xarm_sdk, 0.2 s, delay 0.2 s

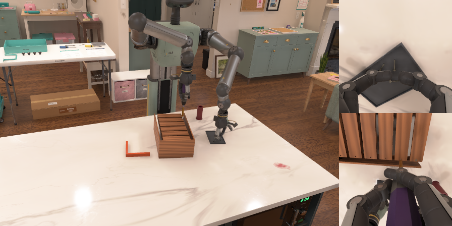R 467 -95 1029, 5 0 -100, -99 13 -4, 23, tips 0 -10 144, 23 -8 141, 0 30 146, -23 -8 141. L 597 103 790, -3 6 -100, 51 -86 -7, 8, tips 0 14 129, 23 -103 129, 0 -12 131, -23 -103 129. Base. Camera 1864 -816 1729, -81 36 -46, 38 92 5
right.set_servo_cartesian([467.2, -94.7, 1028.9, -177.4, 0.3, -97.3])
right.set_gripper_position(156)
right.move_thumb(0.0, -10.5, 144.2)
right.move_index(23.0, -8.3, 141.2)
right.move_middle(0.0, 30.4, 146.4)
right.move_ring(-23.0, -8.1, 140.9)
left.set_servo_cartesian([597.1, 102.9, 790.4, -176.2, -0.5, 30.6])
left.set_gripper_position(56)
left.move_thumb(0.0, 13.5, 129.1)
left.move_index(23.0, -102.6, 128.9)
left.move_middle(0.0, -12.4, 131.1)
left.move_ring(-23.0, -102.5, 129.3)
base.move(0.0, 0.0, 0.0)

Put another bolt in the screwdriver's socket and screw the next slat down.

right.set_servo_cartesian([466.7, -95.0, 1026.2, -177.5, 0.3, -97.3])
right.set_gripper_position(56)
right.move_thumb(0.0, 14.6, 130.3)
right.move_index(23.0, -8.8, 140.9)
right.move_middle(0.0, -5.4, 132.0)
right.move_ring(-23.0, -7.5, 141.0)
left.set_servo_cartesian([597.0, 102.9, 790.5, -176.2, -0.5, 30.6])
left.set_gripper_position(58)
left.move_thumb(0.0, 13.4, 129.1)
left.move_index(23.0, -102.6, 128.8)
left.move_middle(0.0, -11.7, 131.1)
left.move_ring(-23.0, -102.0, 129.3)
base.move(0.0, -0.1, 0.0)
